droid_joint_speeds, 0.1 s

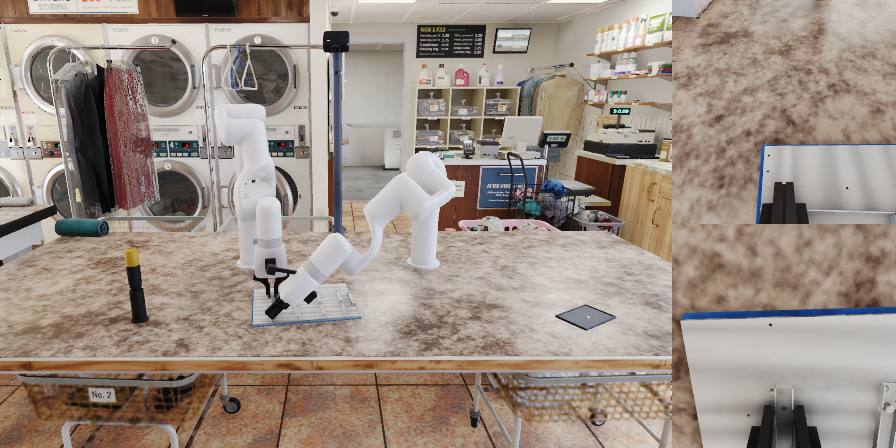R joints 59 -1 -38 157 -1 24 -166, 376 -212 34, 0 0 -100, -13 99 0, 11. L joints 5 58 46 103 7 -2 -65, 528 -185 39, 13 -72 -68, -99 -16 -2, 0. Camera 1715 -7 627, -96 0 -27, 0 100 0

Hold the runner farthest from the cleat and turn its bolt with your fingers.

[0.04, 0.05, 0.06, -0.04, 0.06, -0.01, 0.14, 1.00, 0.00, 0.00, 0.00, 0.00, 0.00, 0.00, 0.00, 1.00]
